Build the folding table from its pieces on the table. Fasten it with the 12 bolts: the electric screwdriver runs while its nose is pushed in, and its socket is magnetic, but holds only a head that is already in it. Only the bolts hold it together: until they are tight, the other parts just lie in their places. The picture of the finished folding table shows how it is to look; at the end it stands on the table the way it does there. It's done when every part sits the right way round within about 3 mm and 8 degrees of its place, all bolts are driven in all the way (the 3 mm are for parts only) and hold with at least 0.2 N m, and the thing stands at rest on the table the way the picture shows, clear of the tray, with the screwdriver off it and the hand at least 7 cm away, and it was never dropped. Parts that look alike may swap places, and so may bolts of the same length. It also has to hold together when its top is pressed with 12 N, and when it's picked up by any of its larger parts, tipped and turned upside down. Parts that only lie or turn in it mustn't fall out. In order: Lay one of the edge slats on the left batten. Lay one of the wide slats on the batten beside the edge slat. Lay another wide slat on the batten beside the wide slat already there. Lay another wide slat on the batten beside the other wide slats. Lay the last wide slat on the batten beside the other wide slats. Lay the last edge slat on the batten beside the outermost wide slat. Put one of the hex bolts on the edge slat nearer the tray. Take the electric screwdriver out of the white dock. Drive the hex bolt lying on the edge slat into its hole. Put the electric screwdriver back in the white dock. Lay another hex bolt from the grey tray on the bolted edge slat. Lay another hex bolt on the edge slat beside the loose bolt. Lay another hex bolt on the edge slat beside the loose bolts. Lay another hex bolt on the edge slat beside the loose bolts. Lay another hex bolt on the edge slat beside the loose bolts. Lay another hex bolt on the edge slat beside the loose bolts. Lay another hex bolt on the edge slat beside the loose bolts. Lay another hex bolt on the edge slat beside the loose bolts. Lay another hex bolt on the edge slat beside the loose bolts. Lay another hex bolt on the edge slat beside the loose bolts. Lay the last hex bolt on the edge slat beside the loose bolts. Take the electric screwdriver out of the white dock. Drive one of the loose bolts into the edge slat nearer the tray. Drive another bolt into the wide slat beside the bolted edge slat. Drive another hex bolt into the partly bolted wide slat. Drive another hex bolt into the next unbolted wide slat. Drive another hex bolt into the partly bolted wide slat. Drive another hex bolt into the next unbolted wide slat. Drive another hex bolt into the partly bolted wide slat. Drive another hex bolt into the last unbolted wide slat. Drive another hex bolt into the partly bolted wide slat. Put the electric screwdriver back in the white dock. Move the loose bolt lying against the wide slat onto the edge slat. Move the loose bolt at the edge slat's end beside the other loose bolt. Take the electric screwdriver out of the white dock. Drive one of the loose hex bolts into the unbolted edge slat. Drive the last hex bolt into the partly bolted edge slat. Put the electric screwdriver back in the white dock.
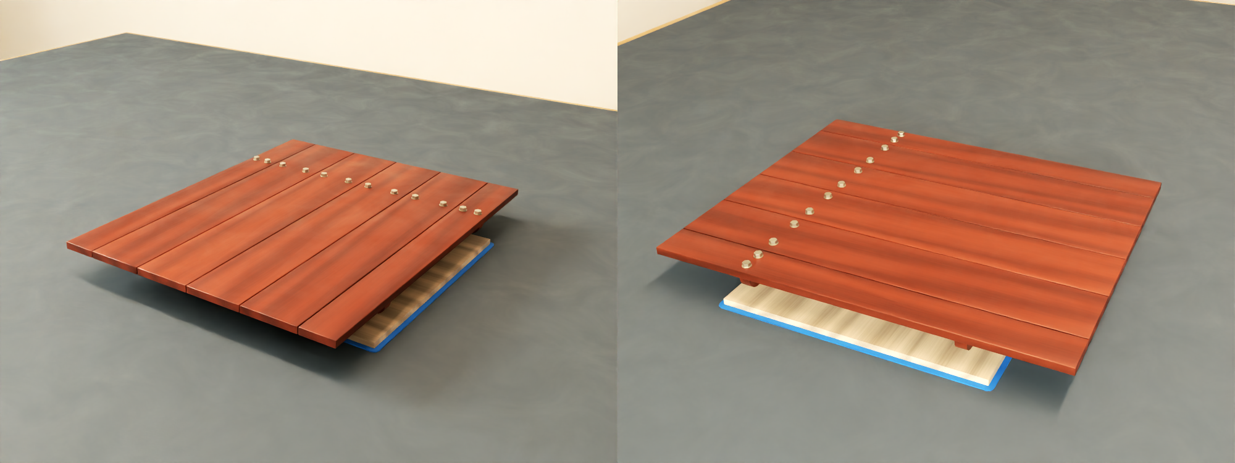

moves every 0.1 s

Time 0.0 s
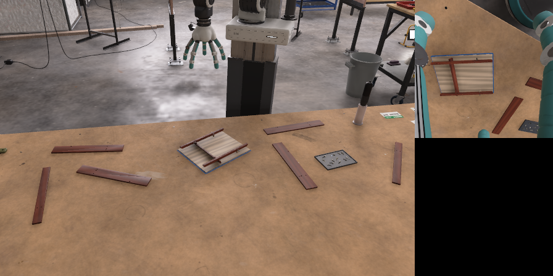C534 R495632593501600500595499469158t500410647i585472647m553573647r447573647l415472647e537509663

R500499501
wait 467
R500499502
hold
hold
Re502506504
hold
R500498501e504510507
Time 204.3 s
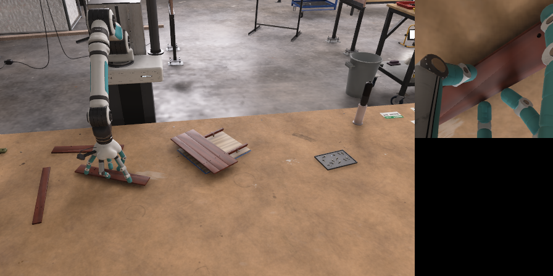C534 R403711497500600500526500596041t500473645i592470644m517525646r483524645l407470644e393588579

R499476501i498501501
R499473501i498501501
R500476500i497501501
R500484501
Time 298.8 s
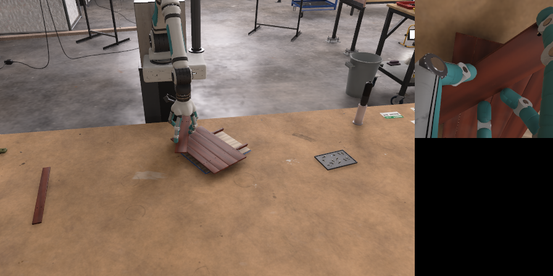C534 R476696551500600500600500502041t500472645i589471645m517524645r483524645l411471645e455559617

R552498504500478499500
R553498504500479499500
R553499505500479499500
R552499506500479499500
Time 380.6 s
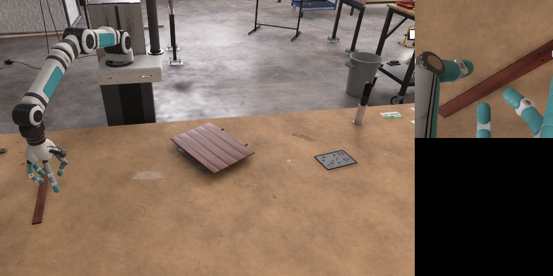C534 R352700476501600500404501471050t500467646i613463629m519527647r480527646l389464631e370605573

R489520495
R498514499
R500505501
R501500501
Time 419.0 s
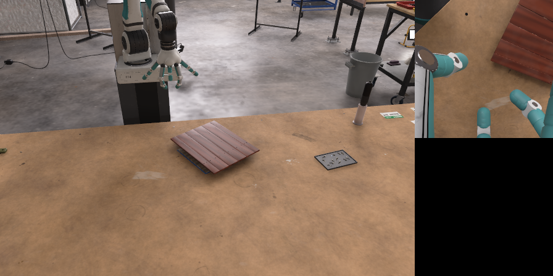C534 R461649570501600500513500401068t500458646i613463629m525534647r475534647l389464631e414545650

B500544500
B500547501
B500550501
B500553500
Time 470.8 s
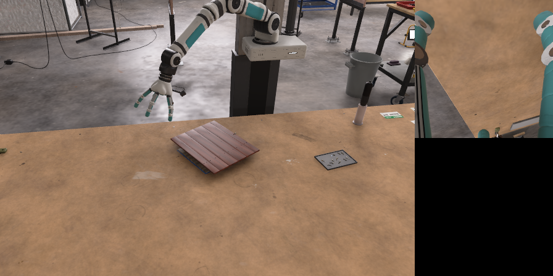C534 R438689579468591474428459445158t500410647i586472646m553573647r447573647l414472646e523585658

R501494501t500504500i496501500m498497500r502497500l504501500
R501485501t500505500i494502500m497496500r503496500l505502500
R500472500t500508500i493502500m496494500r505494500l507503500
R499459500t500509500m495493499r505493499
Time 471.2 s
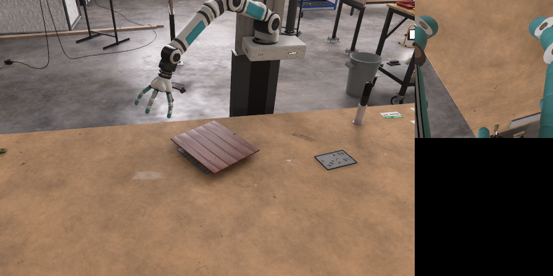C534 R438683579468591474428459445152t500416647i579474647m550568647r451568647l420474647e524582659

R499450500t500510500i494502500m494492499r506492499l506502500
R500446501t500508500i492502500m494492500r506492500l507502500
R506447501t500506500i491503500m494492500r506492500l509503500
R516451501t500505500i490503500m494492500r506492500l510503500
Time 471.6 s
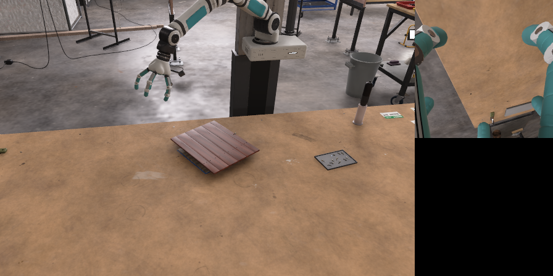C534 R438662579468591474428458445128t500427647i571477647m542558647r458558647l429477647e528573663

R530463502501500499500t500505500i490504500m493491500r506491500l511503500
R543478504502500498500t500506500i489504500m494492500r506491500l511503500
R551490505502500498500t500507500i489504500m494491500r506491500l511503500
R553497504502500498500t500508500i489503500m494491500r506492500l511504500
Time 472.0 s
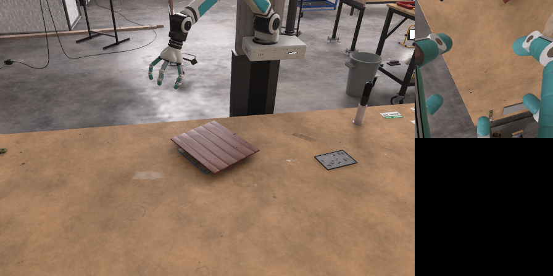C534 R455651580469592476427461444105t500435647i558481647m535547647r465547647l442481647e539561667

R554499505502500498500t500508500i489503500m493491500r507491500l511504500
R554500506502500498500t500508500i489503500m493491500r507491500l511504500
R554499506502500498500t500508500i490503500m497496500r503496500l511503500
R553499506502500497500t500509500i495502500m497496500r503496500l505501500
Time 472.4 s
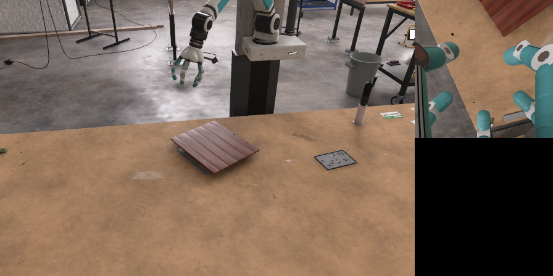C534 R477652582471593478426464443083t500445647i545485647m527538647r473538647l455485647e550552671

R553499505502500497500t500510500i496502500m498497500r502497500l504501500
R553500504502500498500t500501500r501498500
R554500504502500498500t500509498i485505496m491488496r509488496l515505496
R554499505502500498500t500519494i473508490m484478490r517477490l527509490
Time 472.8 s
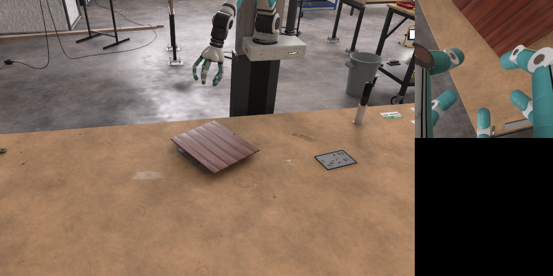C534 R500652584474595481425467442069t500453647i538488646m524533646r476533646l462487646e560546676

R554498506502500497500t500524492i471509487m482475487r519475487l529510487
R554498506502500497500t500496502i512496504m507510504r493510504l488496504
R554498505502500498500r486519508
R554498504502500498500
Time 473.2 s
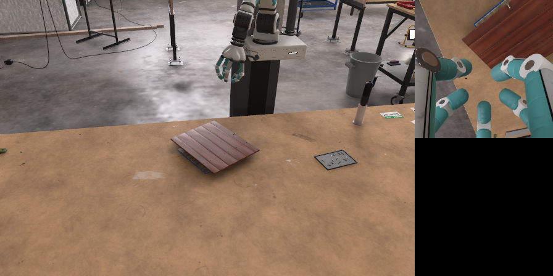C534 R523652586476596483424471441054t500461646i532489645m520527645r481527645l468490645e569543680

R554498504502500497500
R553498505502500497500m502503500l497499500
R553497506502500498500
R554498506502500498500
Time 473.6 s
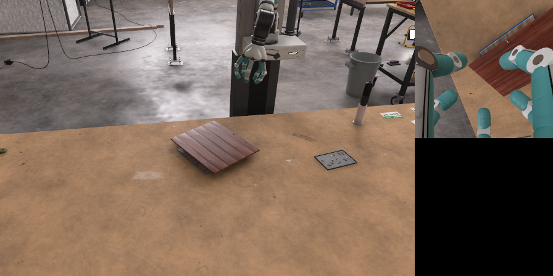C534 R547651588479597486424475441070t500457647i540487647m525535647r475535646l460487647e575540684

R554499506502500497500
R553501505502500497500
R552501505502500497500
R552500505502500497500
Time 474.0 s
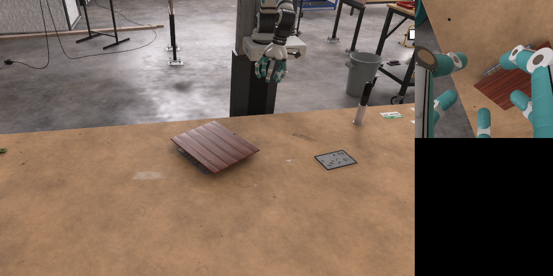C534 R570651590482598489423479440070t500457647i540487647m525535647r475535646l459487647e581540685

R552499505502500498500
R553499505502500498500
R553499505502500497500
R552499504502500497500
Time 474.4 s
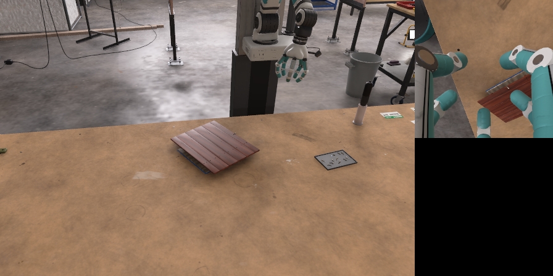C534 R593651592484598492422482440070t500457647i540487647m525535647r475535646l459487647e586540684

R552499504
R553499504502500498500
R553499504502500497500
R552500503502500497500
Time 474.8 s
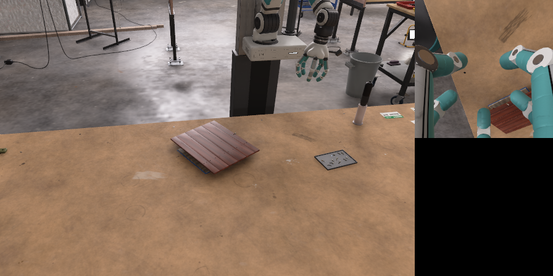C534 R616651594486599495422486439070t500457647i540487647m525535647r475535646l459487647e593542681

R551500504502500497500
R550500504
R551500505502500497500
R552499505
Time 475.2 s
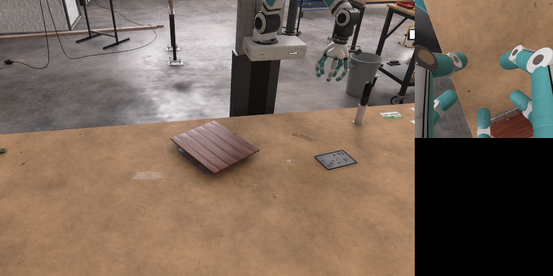C534 R639652595489599498421490439070t500457647i540487647m525535647r475535646l459487647e601545677

R552499505502500497500
R551499506
R551499506502500498500
R553500506502500497500
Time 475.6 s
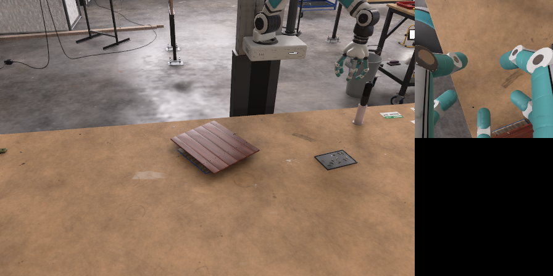C534 R661652598491600500421493439070t500457647i540487647m525535647r475535646l459487647e611551673

R552500505
R550499506501500498500
R542498506502500498500
R531498504
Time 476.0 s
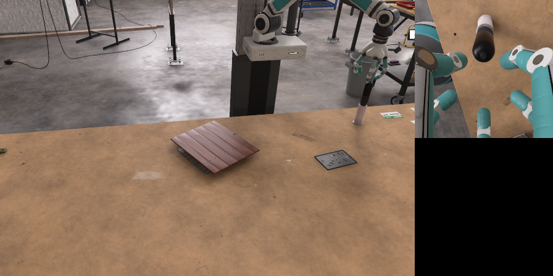C534 R683652600494600503421497439070t500457647i540487647m525535647r475535646l459487647e621558670

R518498502500500498500
hold
R500499501
hold
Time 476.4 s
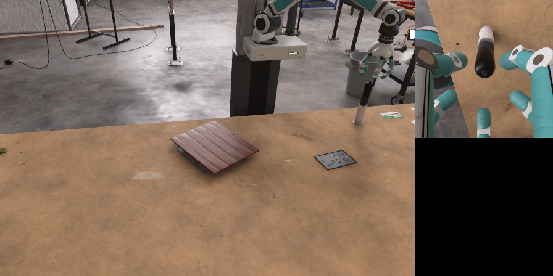C534 R688652600495600503421498439070t500457647i540487647m525535647r475535646l459487647e623560669

R499499501
hold
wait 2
R498505501
R498513501
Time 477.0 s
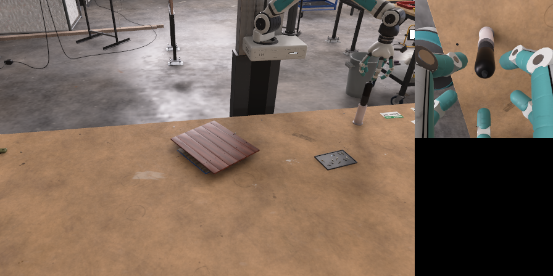C534 R688652600495600503421498439070t500457647i540487647m525535647r475535646l459487647e623560669

R498522501501500500500
R498527500
R498531500
R498532501
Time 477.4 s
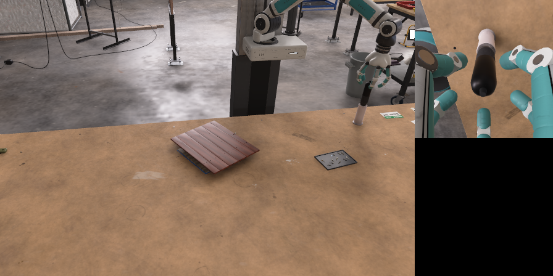C534 R688664600495600504421499439070t500457647i540487647m525535647r475535646l459487647e625563667

R498533501
R498532500
R497528500
R498521501
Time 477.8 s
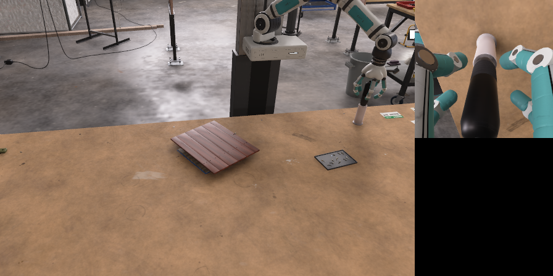C534 R687678600495600504421499439070t500457647i540487647m525535647r475535646l459487647e628568664

R498511501
R499503501
R499499501
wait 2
R499499501
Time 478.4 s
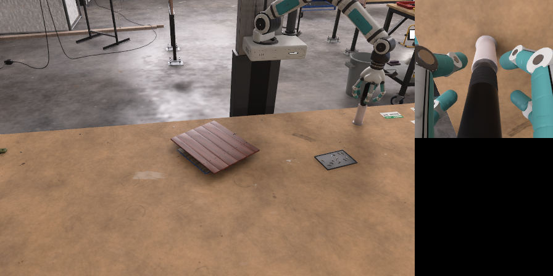C534 R687681600495600504421499439070t500457647i540487647m525535647r475535646l459487647e629569663

R499501501
R499504501
R499505501
R499505501
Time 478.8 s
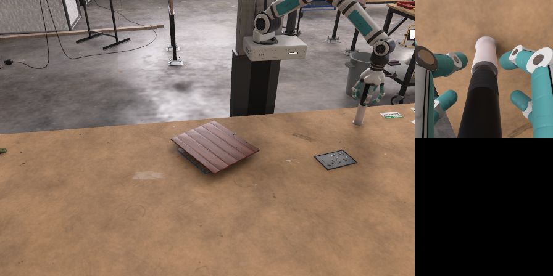C534 R687683600495600504421499439070t500457647i540487647m525535647r475535646l459487647e629570663

R499505501
R499505501
R499499501
hold
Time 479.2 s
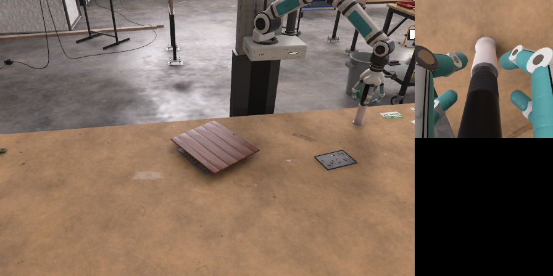C534 R687683600495600504421499439070t500457647i540487647m525535647r475535646l459487647e629570662

hold
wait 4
Rt500501500i498501500m499499500r500499500l501501500
Rt500505500i495502500m497496500r503497500l504502500
R499499501499500499500t500508500i492503500m495494500r505494500l507503500
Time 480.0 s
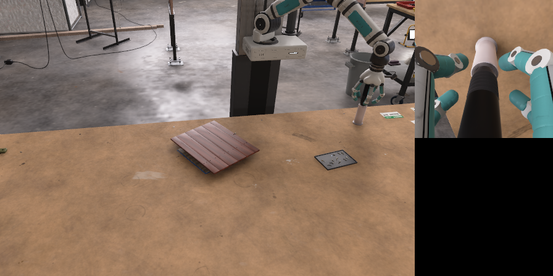C534 R687684600495600504421499439064t500460647i537488647m524533647r476533646l462488647e629570662

Rt500510500i490503500m494492500r506492500l510503500
Rt500511500i489503500m494491500r506491500l511503500
Rt500511500i489503500m493490500r507490500l511503500
Rt500511500i489504500m493490500r507490500l511504500
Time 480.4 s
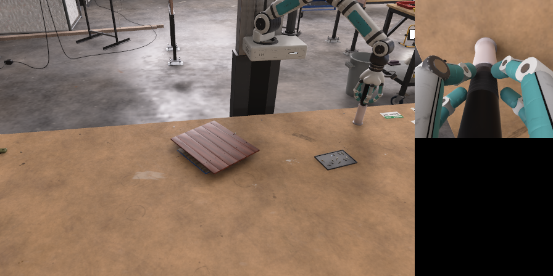C534 R687683600496600503421499439038t500474647i525492647m516522647r484522647l474491647e629570663

Rt500511500i489504500m493490500r507490500l511504500
Rt500504500i494502500m493490500r507490500l511504500
Rt500505497i493502496m497496497r503496497l505501497
Rt500515491i479506487m489484488r511485488l518505488
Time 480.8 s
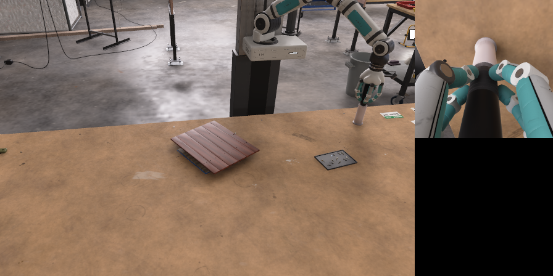C534 R687683600496600503421499439029t500477648i522493648m513518648r487518648l479493648e629570663

Rt500524486i468510477m482475478r517476479l529509478
Rt500526483i465511473m480472475r520473476l533510475
Ri465511474l532510476
Ri466511475r519474477
Rt500525485
R499498500
R499492500
R499484500m482472476
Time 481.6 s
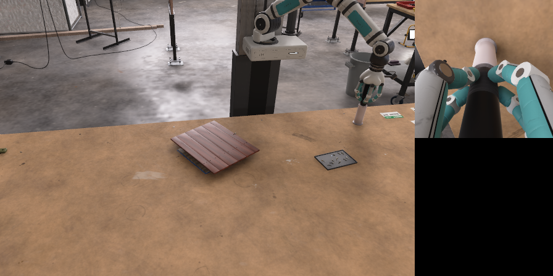C534 R687683600496600503421499439027t500478646i521493647m512518647r487517646l479494646e629570663

R499476501
R500471502
R500464502
R500458502
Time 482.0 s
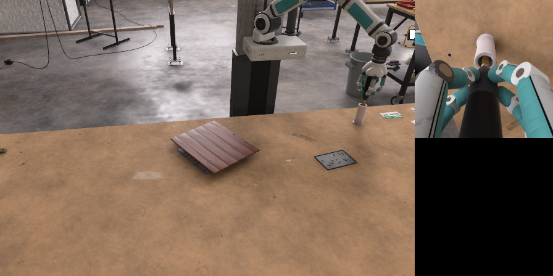C534 R687672600496600503421499439027t500478646i521493647m512518647r487517646l480494646e626565665

R500455501
R499456501m482471476l532509477
R499464500
R499473500r520474477
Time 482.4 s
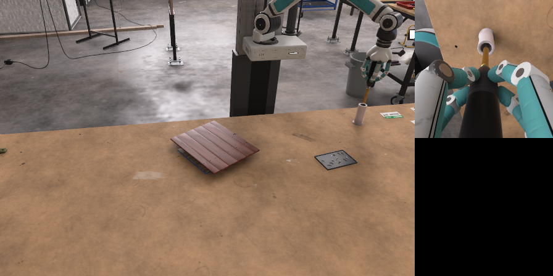C534 R688655600496600503421499439027t500478646i521493647m512518647r487517646l480493646e623560669

R499486501
R499493501
hold
hold
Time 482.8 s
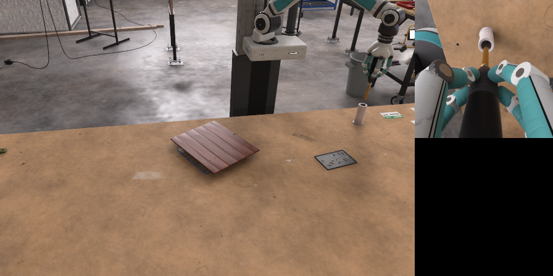C534 R688651600496600503421499439027t500478646i521493647m512517647r488517646l480494646e623560669

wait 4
R499498501
Rm483471475
hold
hold
Rr519474477
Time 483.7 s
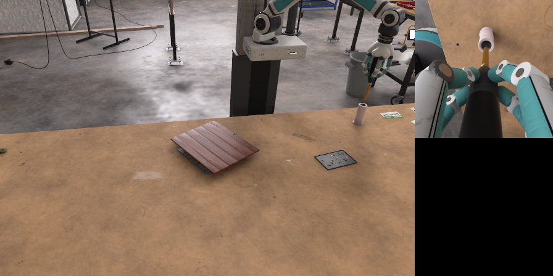C534 R688652600496600503421499439027t500478646i521493647m512517646r488517646l480494646e623560669

Rl532508477
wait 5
Rt500524485
R496498500
R489497498500503500500
R477497494500507500500m483471475
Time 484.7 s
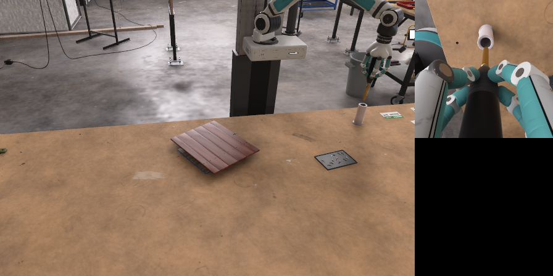C534 R685651599496600503419499441027t500478646i521493647m512517646r488517646l480493646e622559669

R463497491499512500500
R453498489499515500500
R448498488499516499500
R447498487500516499500
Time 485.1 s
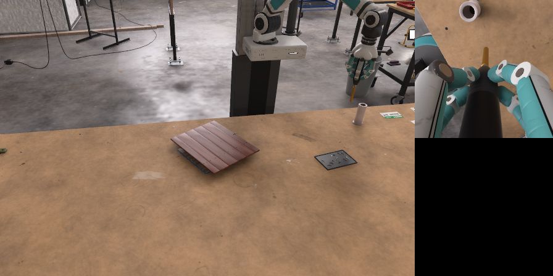C534 R666651594498600503408499460027t500478646i521493647m512517646r488517646l480493646e613554670

R447498487500516500500
R448498488500516501500
R449498488499517500500
R449497488499517500500l532508477
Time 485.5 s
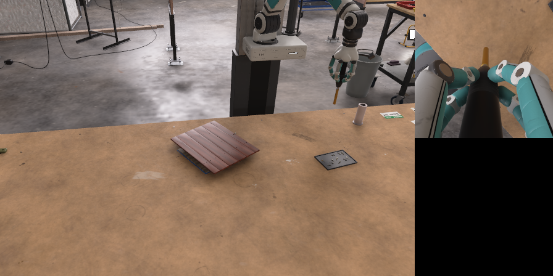C534 R644651588499600503401499484027t500478646i521493647m512517646r488517646l480493646e603550670

R448496488500517500500
R448496487500516500500m483470476
R447497487499516500500
R447498487499517500500
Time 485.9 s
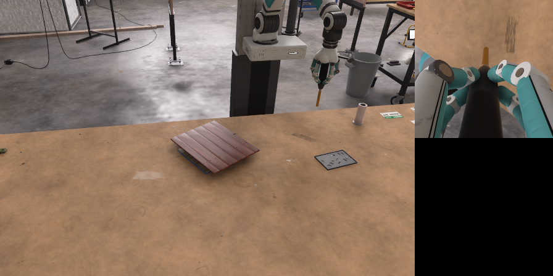C534 R622651582500600503400500508026t500478646i521493647m512517646r488517646l480493646e595548670

R449498487500517500500
R450499488500516501500
R449499487500516501500
R448498487500516500500
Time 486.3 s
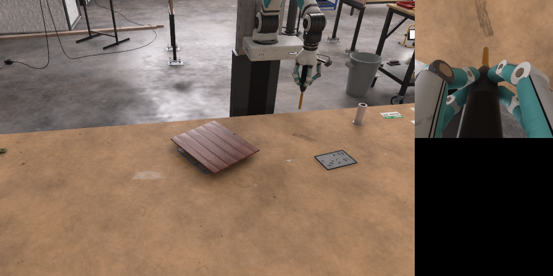C534 R601651576501600504405500532026t500478646i521493647m512517646r488517646l480493646e588548668

R447498488500517500500
R448498488500517500500m483470475
R449496487500516500500l532507476
R449496487500516500500
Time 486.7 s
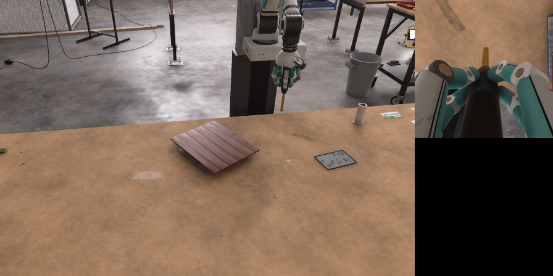C534 R579651570503600504416500554026t500478646i521493647m512517646r488517646l480493646e580551664

R448498487500517500500r519474478l532507477
R449498487500517501500i466512474
R449499487500516501500
R450499487500516500500
